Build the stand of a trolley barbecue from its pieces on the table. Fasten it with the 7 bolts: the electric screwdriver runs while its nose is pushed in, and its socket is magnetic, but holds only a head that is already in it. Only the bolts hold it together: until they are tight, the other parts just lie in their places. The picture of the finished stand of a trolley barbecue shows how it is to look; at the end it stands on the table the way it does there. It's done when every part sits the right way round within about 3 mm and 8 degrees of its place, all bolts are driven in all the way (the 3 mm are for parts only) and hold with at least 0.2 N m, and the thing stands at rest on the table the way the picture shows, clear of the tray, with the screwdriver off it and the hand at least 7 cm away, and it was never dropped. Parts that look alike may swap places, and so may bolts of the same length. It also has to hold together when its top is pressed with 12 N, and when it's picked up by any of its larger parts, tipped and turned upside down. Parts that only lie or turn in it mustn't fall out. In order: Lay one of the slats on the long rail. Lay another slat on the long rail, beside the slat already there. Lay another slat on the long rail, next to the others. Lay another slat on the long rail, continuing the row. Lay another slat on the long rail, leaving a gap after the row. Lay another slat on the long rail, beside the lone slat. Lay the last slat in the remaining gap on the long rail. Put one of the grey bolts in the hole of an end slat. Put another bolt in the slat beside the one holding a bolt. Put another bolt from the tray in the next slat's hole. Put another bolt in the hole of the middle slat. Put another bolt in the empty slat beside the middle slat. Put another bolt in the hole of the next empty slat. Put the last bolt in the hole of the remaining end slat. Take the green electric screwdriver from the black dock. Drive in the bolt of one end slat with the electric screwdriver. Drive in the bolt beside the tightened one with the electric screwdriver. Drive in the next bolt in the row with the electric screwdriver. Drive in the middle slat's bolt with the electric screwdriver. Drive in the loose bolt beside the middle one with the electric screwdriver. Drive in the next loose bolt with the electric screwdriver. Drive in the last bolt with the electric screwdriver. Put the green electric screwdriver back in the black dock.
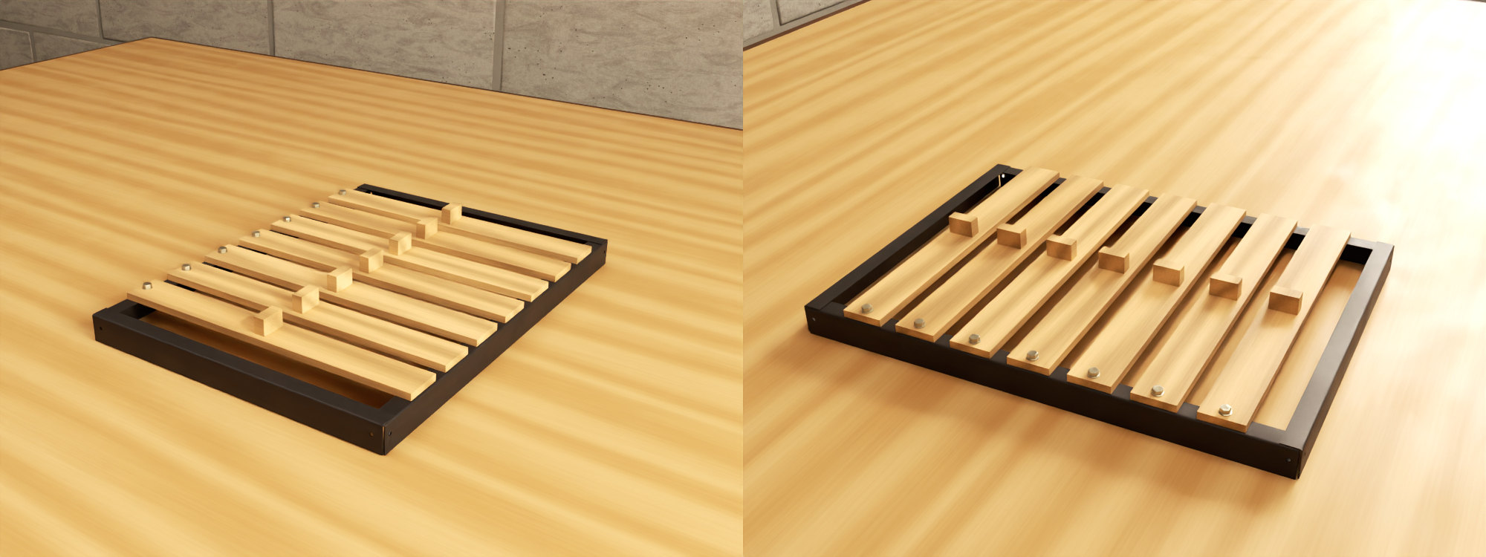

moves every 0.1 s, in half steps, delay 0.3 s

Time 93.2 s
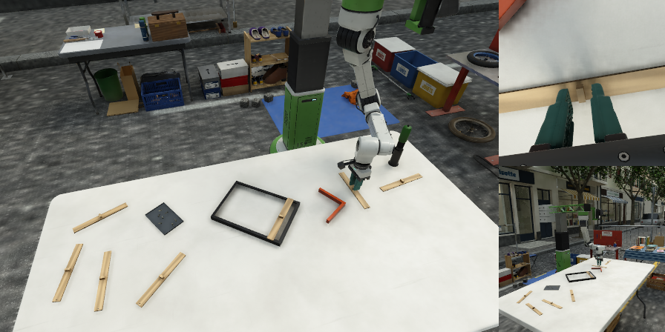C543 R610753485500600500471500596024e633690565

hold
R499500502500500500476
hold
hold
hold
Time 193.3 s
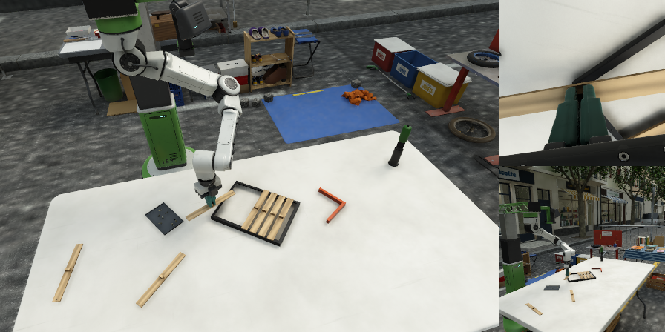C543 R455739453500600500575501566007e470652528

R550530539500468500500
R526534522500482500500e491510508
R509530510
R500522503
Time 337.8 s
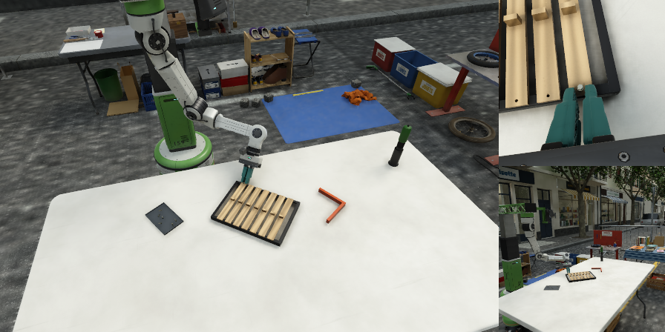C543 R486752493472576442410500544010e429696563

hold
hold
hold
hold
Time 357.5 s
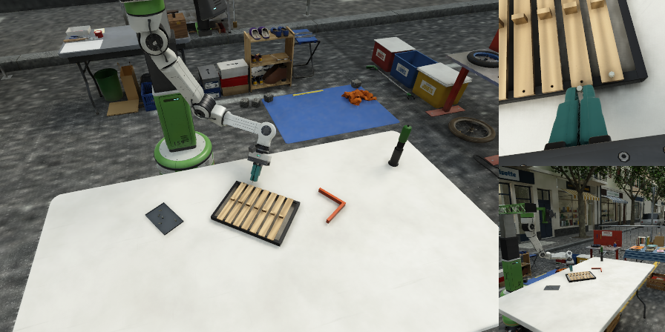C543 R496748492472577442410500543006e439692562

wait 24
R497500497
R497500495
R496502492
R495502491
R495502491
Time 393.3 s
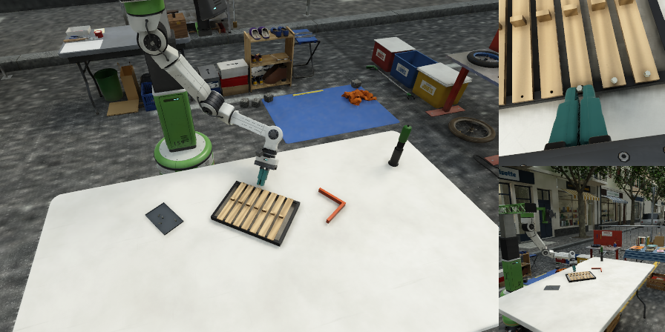C543 R504749486472577442410500543006e449686560

R498502499
hold
hold
R498500499
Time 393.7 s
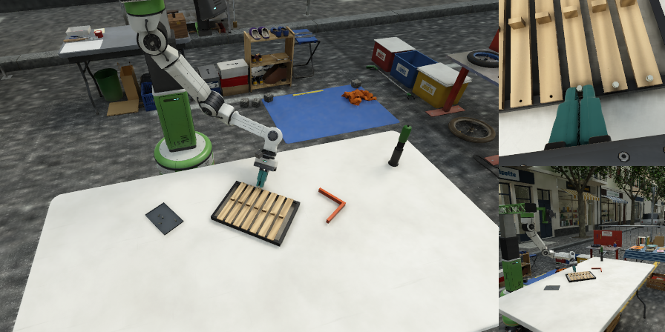C543 R503750485472577442410500543006e449686559

R498502499
R500502500
R502502501
R500502500
hold
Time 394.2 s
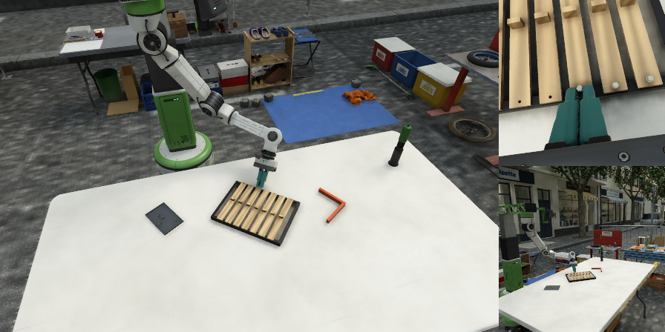C543 R503750485472577442410500543006e449687559

hold
R499502502
hold
R500502500
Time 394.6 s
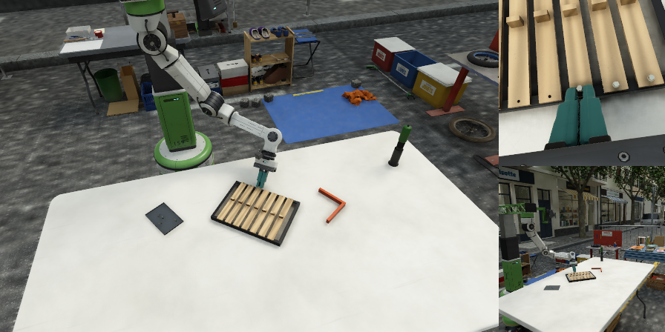C543 R503751485472577442410500543006e449686559

R500502500
R500504500
hold
R500502497
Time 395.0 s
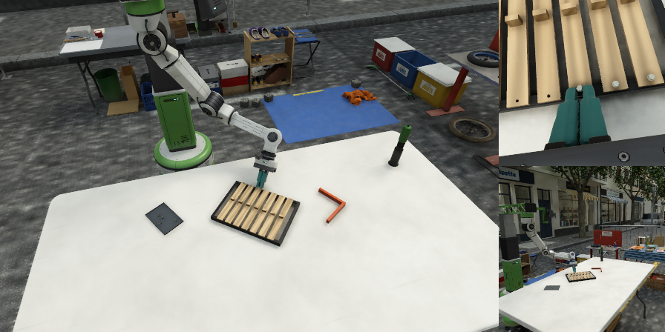C543 R503752485472577442410500543006e449686559

hold
R500500500
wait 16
R500500500500500500514
R500500500500500500504
hold
hold
hold
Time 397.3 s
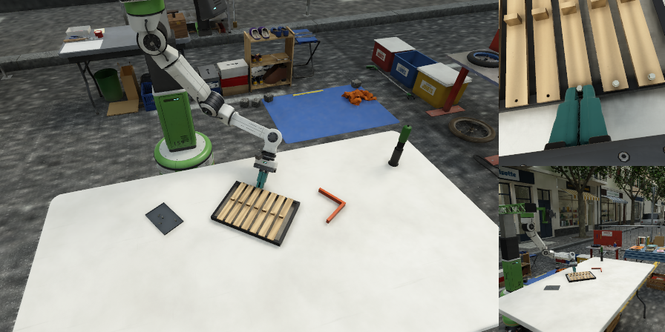C543 R503752485472577442410500543006e449686558

hold
hold
hold
hold
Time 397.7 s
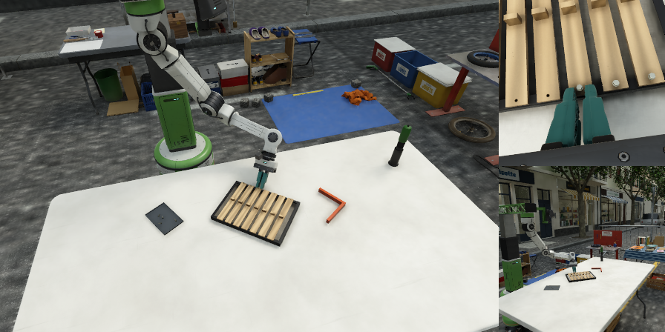C543 R503752485472577442410500543010e450686558

hold
hold
hold
hold
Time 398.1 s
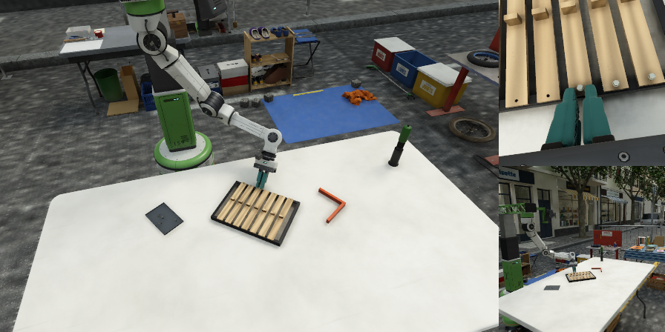C543 R503752485472577442410500543010e450686558

hold
hold
hold
hold
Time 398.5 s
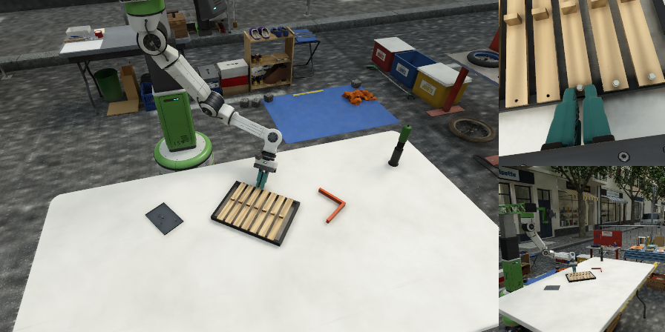C543 R503752485472577442410500543010e449686558

hold
hold
hold
hold
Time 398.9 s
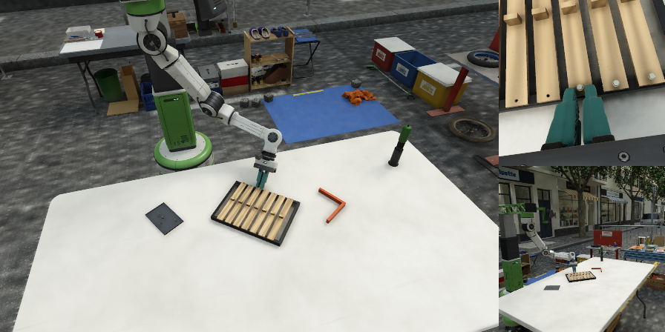C543 R503752485472577442410500543010e449686558

hold
hold
hold
hold
hold
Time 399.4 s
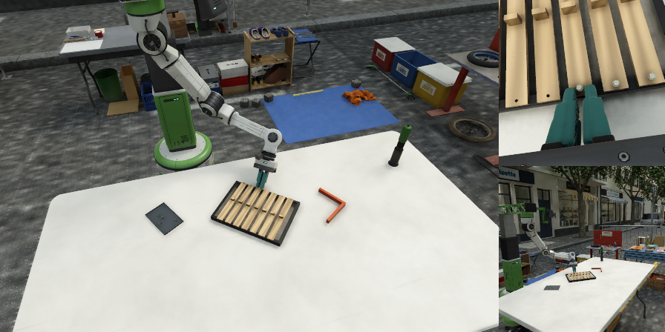C543 R503752485472577442410500543010e449686558

hold
hold
hold
hold
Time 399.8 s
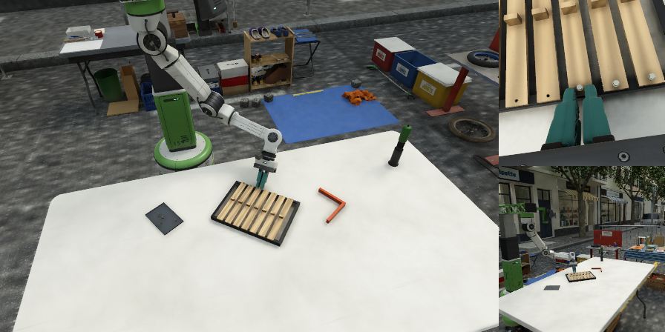C543 R503752485472577442410500543010e449686558

hold
hold
hold
hold
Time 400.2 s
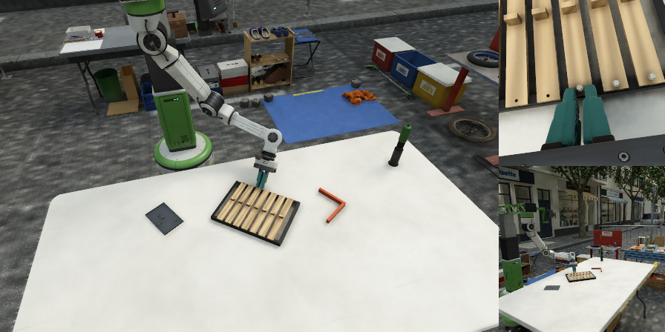C543 R503752485472577442410500543010e449686558

hold
hold
hold
hold
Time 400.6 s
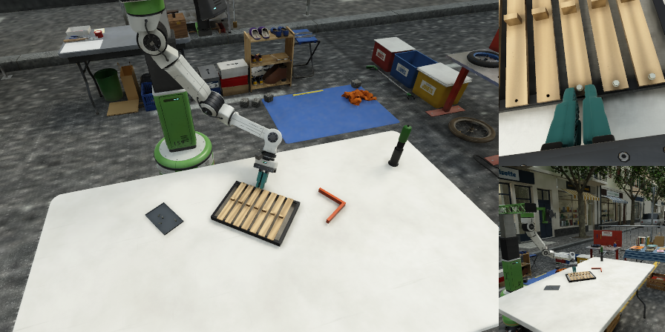C543 R503752485472577442410500543010e449686558

hold
hold
hold
hold
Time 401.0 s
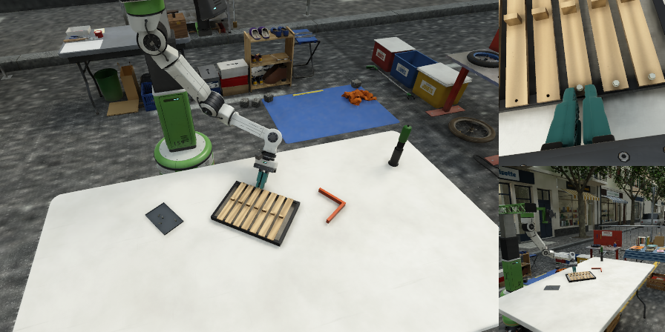C543 R503752485472577442410500543010e449686558

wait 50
R498494499
R497482500500502500500
R488470498504512498500
R474462494508528496500
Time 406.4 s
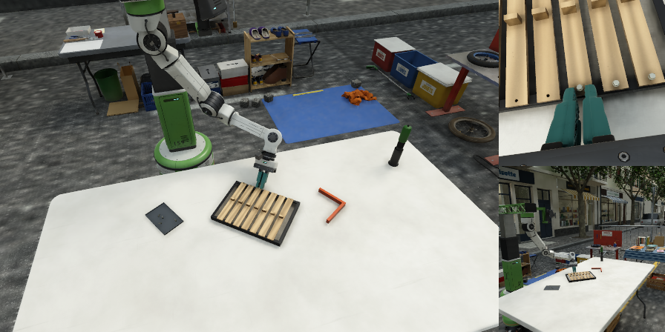C543 R503752485472577442410500543010e449686558

R459464490512546492500
R449476486515560489500
R442488483514570486500
R442496483514572483500
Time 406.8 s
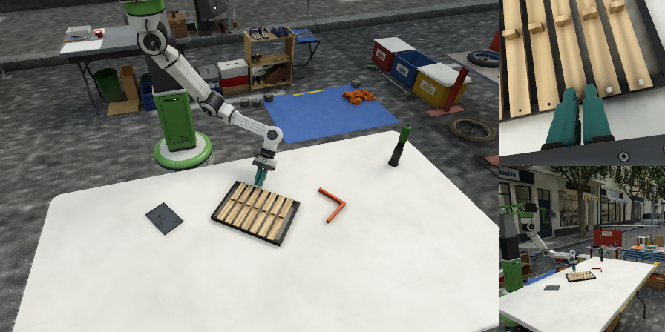C543 R500746484468579447415500552010e450686559

R442500483513572482500e522484477
R443502484508572481500
R446502484505570478500
R447502479502570478500
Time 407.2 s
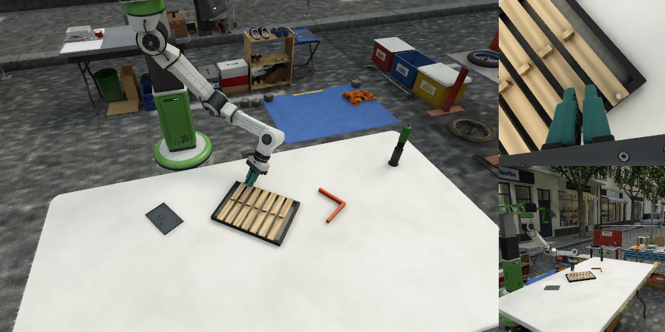C543 R489743481458587474448500586010e455683554

R448502478499572479500e508492481
R450502476498572477500
R452500476495570478500
R449500473493570481500
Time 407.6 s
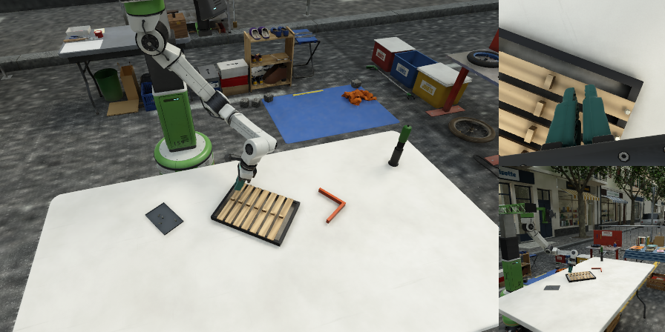C543 R477744477466594499499501600010e457681550

R448500472488570483500e504498495
R446500471486570483500
R449500471484570484500
R446498468482570487500
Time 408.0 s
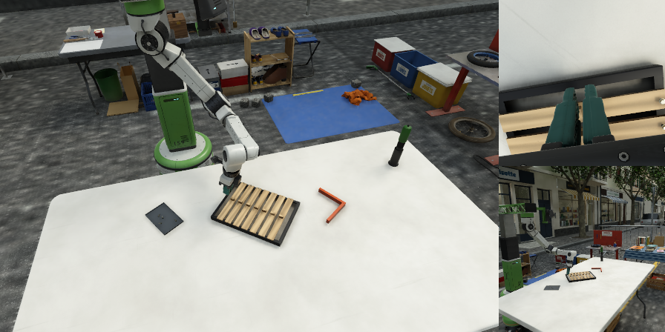C543 R466744472484598509550500587010e457680548

R444498467481572489500
R444498464480572493500e510490500
R444500464478570495500
R441498464477570499500
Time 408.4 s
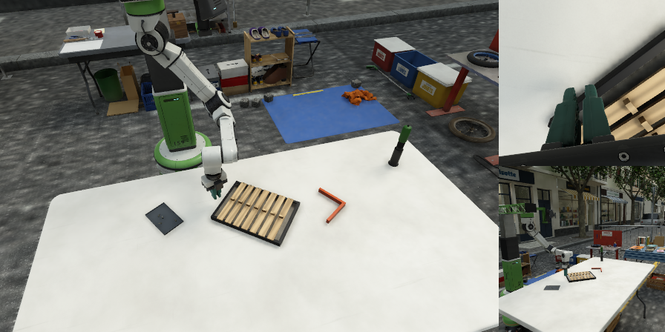C543 R455744466499600502586500550010e458680548

R437496466477570502500
R437496466478570505500
R437500469478572508500
R436500470480572509500
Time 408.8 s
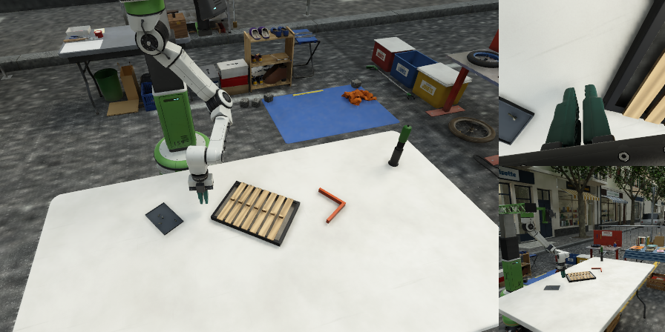C543 R443744458500599486600500499010e460678547

R435498472480570512500
R435496475483570514500
R437496476483572517500
R437494476486572520500
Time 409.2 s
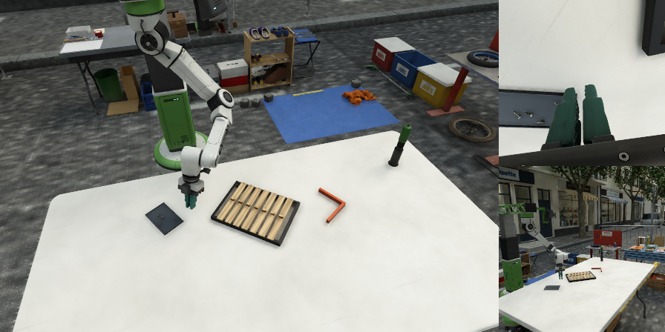C543 R431744452487596475589501455010e462677545

R438494477489570519500
R437496479492570522500
R436500480494570523500
R437508482496570523500
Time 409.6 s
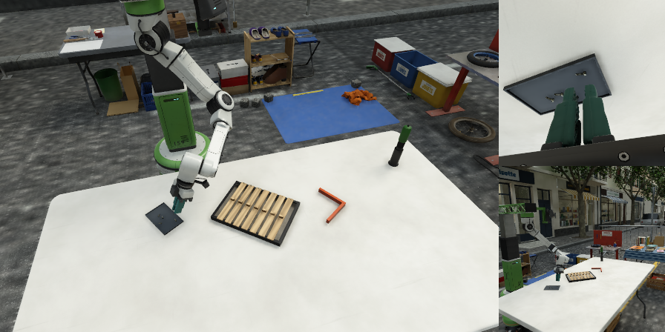C543 R415743446460589478549501413010e461675537

R448520488497560519500
R464532493500542513500
R480536499501524506500
R493530499
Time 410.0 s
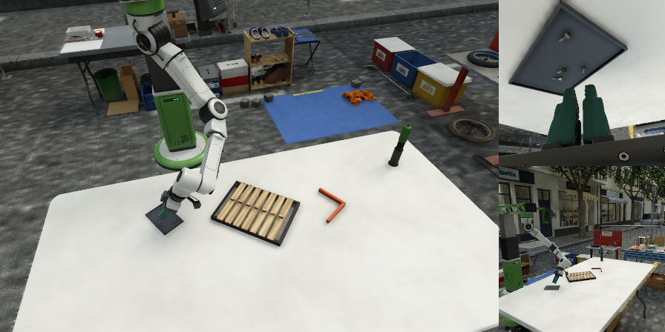C543 R402744442441580501499501400010e454674519

R500518500
hold
hold
hold
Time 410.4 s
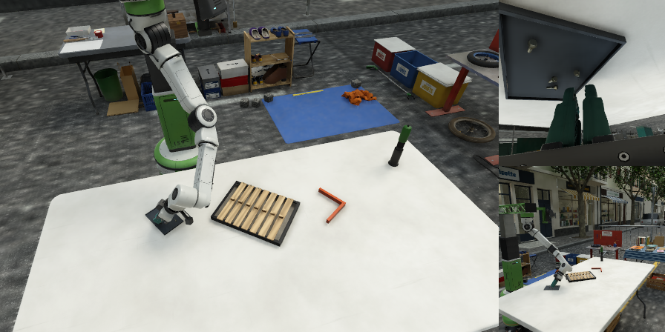C543 R397750441437577514478500402010e446674508

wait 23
R499502502499498502500
R500506503500492503500e505504509
R500508503500492503500
R500508500
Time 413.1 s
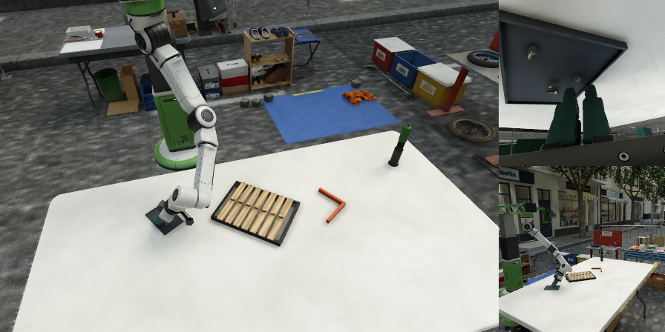C543 R397751441438577514478500402010e445674508

R500506500
R500504500
R500504500
hold
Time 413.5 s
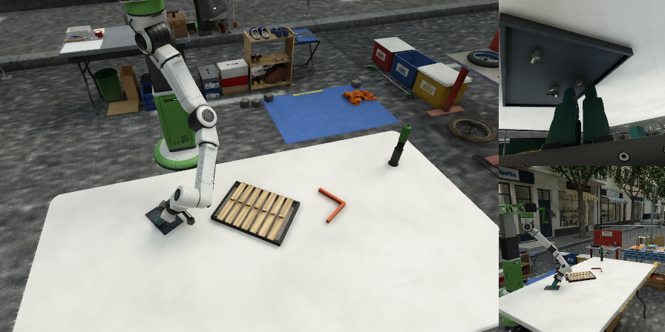C543 R397753441436576511482500402010e446675509

R500502500
R499502502
hold
R500502500
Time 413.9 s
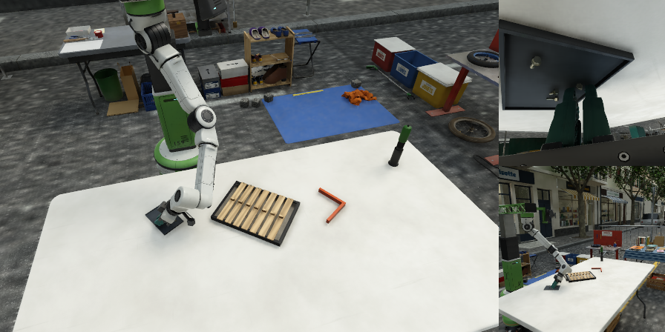C543 R397754441436576511482500402010e445675509

hold
hold
R500502500
hold
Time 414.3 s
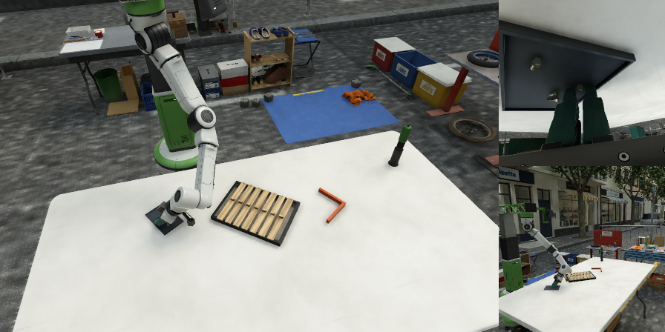C543 R397754441436576511482500402010e445675509

R500500500
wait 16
R498500499500500500490
hold
hold
R499500502
hold
hold
hold
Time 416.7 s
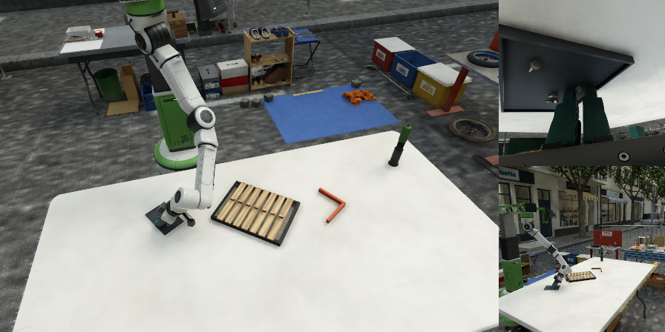C543 R397755441436576511482500402007e444675508

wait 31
R500494500
R500484500
R506468502500492497500
R518454507499480494500
R535450511499464489500
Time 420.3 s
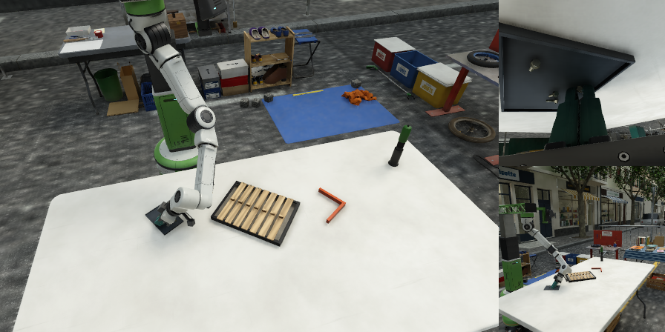C543 R397754441436576511482500402006e445675509

R551462514501446483500
R563476518504434480500e549502595
R569488521507432480500
R571496520508430481500
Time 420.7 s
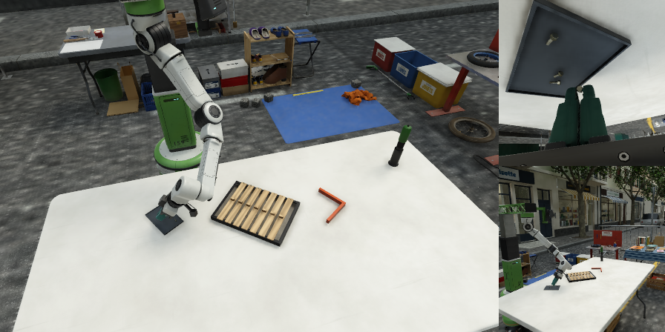C543 R401746442439579502497500400006e453675519

R570500522511430481500
R570500525514430483500
R572500526516430484500
R572502529517430486500
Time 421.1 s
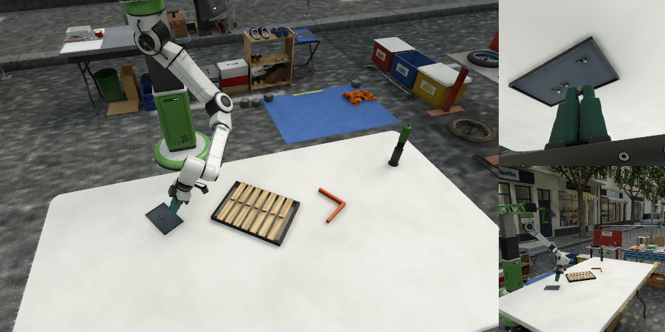C543 R415743446457587478545500411006e461676538

R571502530520430488500e503500521
R570500532523430491500
R570498532524430494500
R567500532522430495500
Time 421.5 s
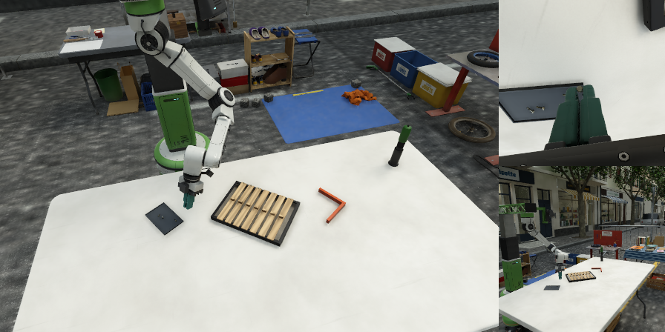C543 R428743451478593471580500439006e463676548

R566500534523430498500
R566500534524430502500
R563500534523430506500
R558502533522430508500
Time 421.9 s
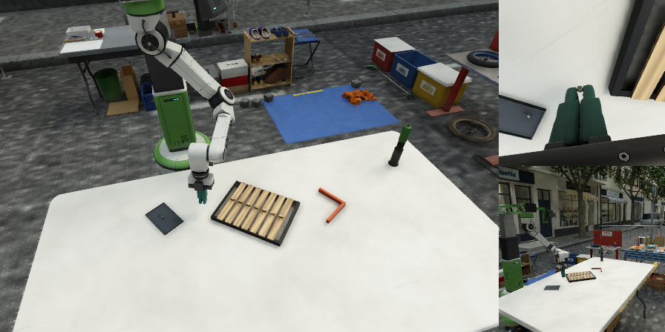C543 R445743458498598482600501493006e462677550

R557500534521430509500
R556498533519430511500e504496493
R555496530517430514500
R558496527514430517500
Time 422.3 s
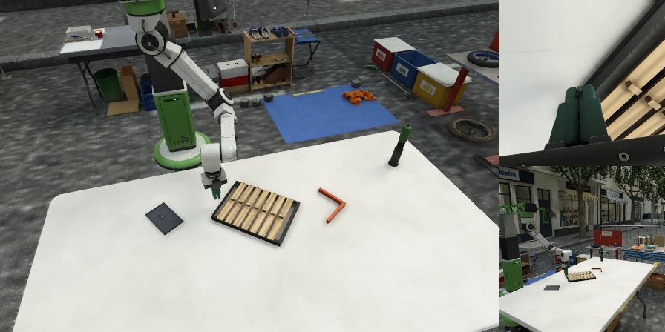C543 R459743466500600499590501544006e460678549

R555496528510430519500
R555496528510432519500
R556496526507432519500
R559496523503430521500e511492506
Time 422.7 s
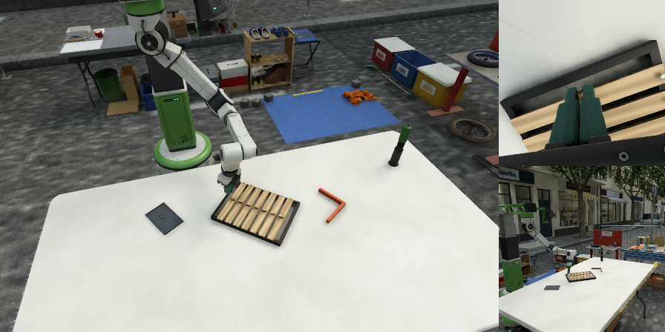C543 R471743472487599509556500583006e461678548

R559496523501430521500
R560496521498430522500
R559498520495430522500
R560498519492430519500
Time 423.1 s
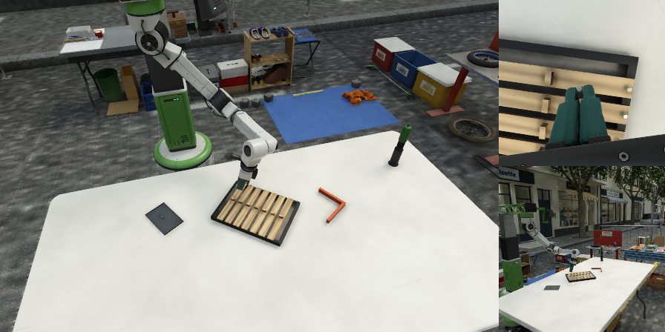C543 R481742477471595504514500599006e462677548

R561498517490432518500
R564498517486432517500
R564498517484430516500e490508528
R558506515484436513500
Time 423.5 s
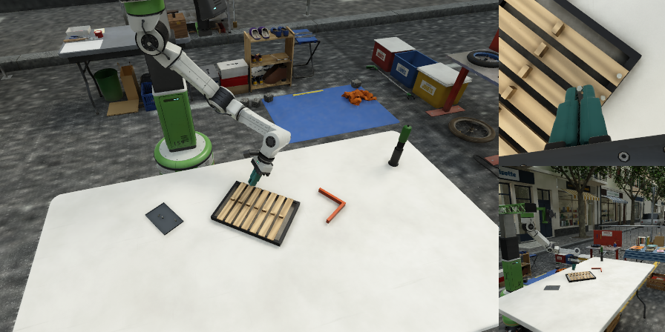C543 R494741481458589483463500593006e462677551

R548516508487448510500
R532526503491464505500
R513528497496482502500
R502524494498494499500
